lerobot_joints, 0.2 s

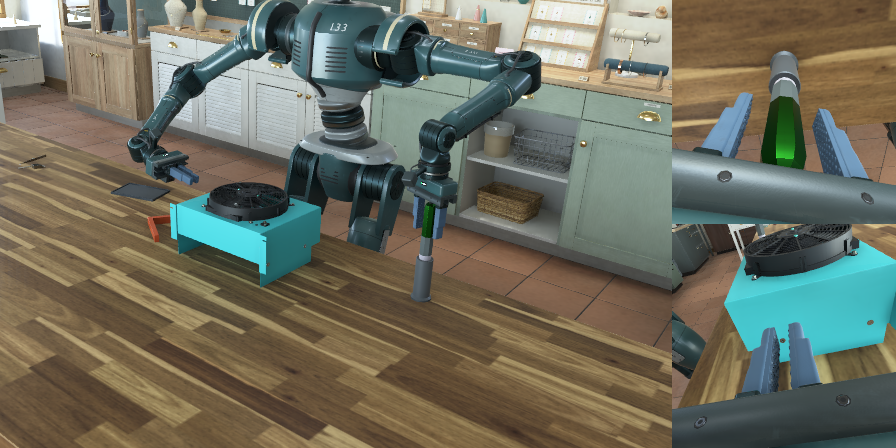R joints 26 54 -55 78 -31 68 -115, 400 -196 138, 0 98 -19, 100 0 0, 11. L joints 62 91 -83 105 -95 70 -5, 339 486 174, -1 0 -100, -35 -94 1, 56. Torso joints 477. Base. Camera 1639 1158 770, -75 -53 -38, -59 80 5
{"right_j1.pos": 25.8, "right_j2.pos": 54.2, "right_j3.pos": -55.0, "right_j4.pos": 77.7, "right_j5.pos": -30.8, "right_j6.pos": 67.9, "right_j7.pos": -114.9, "right_grip.pos": 10, "left_j1.pos": 62.0, "left_j2.pos": 91.1, "left_j3.pos": -82.9, "left_j4.pos": 105.1, "left_j5.pos": -95.2, "left_j6.pos": 69.9, "left_j7.pos": -5.4, "left_grip.pos": 51, "t1.pos": 476.9, "forward.pos": 0.0, "left.pos": 0.0, "turn_left.pos": 0.0}

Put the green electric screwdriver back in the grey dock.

{"right_j1.pos": 25.8, "right_j2.pos": 54.3, "right_j3.pos": -55.0, "right_j4.pos": 77.8, "right_j5.pos": -30.8, "right_j6.pos": 67.9, "right_j7.pos": -114.9, "right_grip.pos": 10, "left_j1.pos": 62.6, "left_j2.pos": 91.6, "left_j3.pos": -82.1, "left_j4.pos": 105.5, "left_j5.pos": -94.7, "left_j6.pos": 71.2, "left_j7.pos": -5.7, "left_grip.pos": 51, "t1.pos": 476.9, "forward.pos": 0.0, "left.pos": 0.2, "turn_left.pos": 0.0}
